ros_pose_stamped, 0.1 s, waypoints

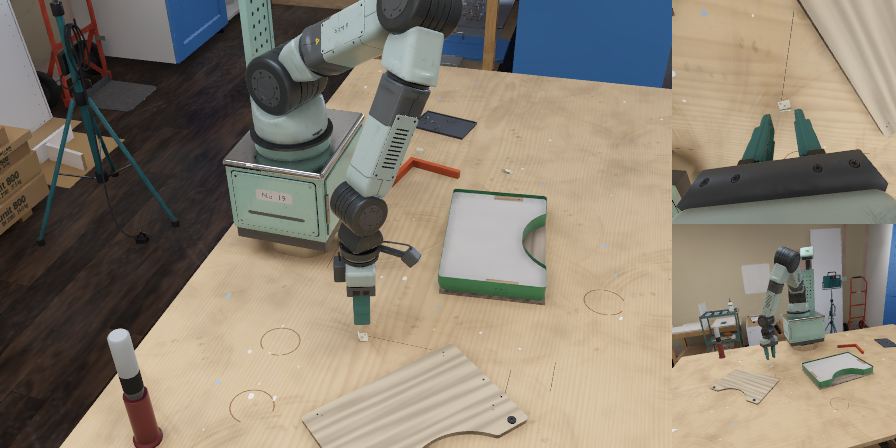R 221 -280 826, 0 0 -100, 32 -95 0, 31. Camera 557 -1236 1749, -30 76 -58, 94 34 -5
pose: {position: {x: 0.2207, y: -0.2796, z: 0.8265}, orientation: {x: 0.987, y: 0.163, z: -0.001, w: 0.002}}
gripper: {position: 0.0306}

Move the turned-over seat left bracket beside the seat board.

pose: {position: {x: 0.2207, y: -0.2796, z: 0.8245}, orientation: {x: 0.987, y: 0.163, z: -0.001, w: 0.002}}
